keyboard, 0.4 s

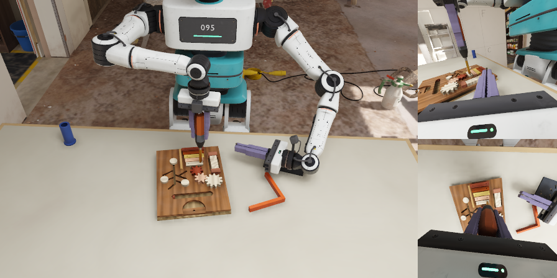R -29 801 943, 0 100 0, 98 0 -18, 33. L 111 895 977, -91 7 40, 40 0 92, 2. Base. Camera 975, 0 66 75, 100 0 0

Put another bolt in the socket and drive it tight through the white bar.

R> r4 w1 x10 L> z3
